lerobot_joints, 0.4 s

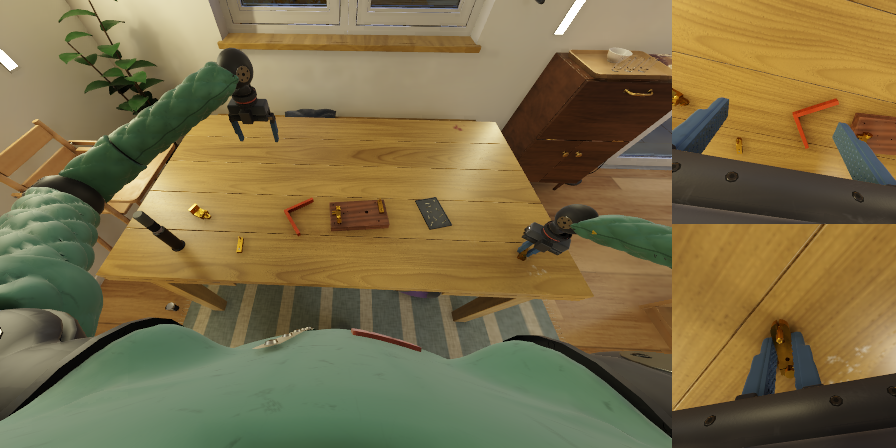R joints 19 86 -55 103 -104 57 55, 521 -676 15, -1 0 -100, -58 -81 1, 17. L joints 57 47 -52 103 70 -105 46, 781 294 279, 0 0 -100, 0 -100 0, 110. Torso joints 778. Camera 131 0 763, 54 3 -84, 4 -100 0
{"right_j1.pos": 19.5, "right_j2.pos": 85.8, "right_j3.pos": -54.8, "right_j4.pos": 103.1, "right_j5.pos": -104.0, "right_j6.pos": 56.9, "right_j7.pos": 55.4, "right_grip.pos": 16, "left_j1.pos": 56.5, "left_j2.pos": 47.1, "left_j3.pos": -52.5, "left_j4.pos": 102.8, "left_j5.pos": 70.1, "left_j6.pos": -105.3, "left_j7.pos": 45.6, "left_grip.pos": 100, "t1.pos": 777.8}

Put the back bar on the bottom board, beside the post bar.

{"right_j1.pos": 20.7, "right_j2.pos": 87.0, "right_j3.pos": -53.7, "right_j4.pos": 106.7, "right_j5.pos": -103.9, "right_j6.pos": 59.5, "right_j7.pos": 49.3, "right_grip.pos": 0, "left_j1.pos": 56.5, "left_j2.pos": 47.1, "left_j3.pos": -52.4, "left_j4.pos": 102.8, "left_j5.pos": 70.1, "left_j6.pos": -105.2, "left_j7.pos": 45.5, "left_grip.pos": 100, "t1.pos": 777.7}
